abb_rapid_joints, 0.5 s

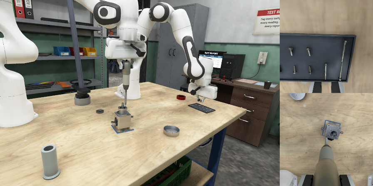R joints 0 0 49 124 0 56 49, 410 44 294, 0 0 -100, 0 -100 0, 38. L joints -13 26 -16 135 20 21 38, 488 622 46, 0 0 -100, -99 10 0, 14. Camera 1004 -402 389, -71 64 -28, 66 75 5
T_ROB_R: MoveAbsJ [0.2,0.2,48.9,124.2,0.0,55.6,49.1], vmax, fine, tool0;
T_ROB_R: g_MoveTo 37.6;
T_ROB_L: MoveAbsJ [-12.5,25.9,-16.2,135.0,20.1,21.4,38.3], vmax, fine, tool0;
T_ROB_L: g_MoveTo 14.0;

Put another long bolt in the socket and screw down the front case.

T_ROB_R: MoveAbsJ [0.3,0.9,49.0,124.5,-0.7,54.9,49.7], vmax, fine, tool0;
T_ROB_R: g_MoveTo 0.0;
T_ROB_L: MoveAbsJ [-13.1,26.9,-15.5,134.5,20.5,20.8,37.5], vmax, fine, tool0;
T_ROB_L: g_MoveTo 10.0;
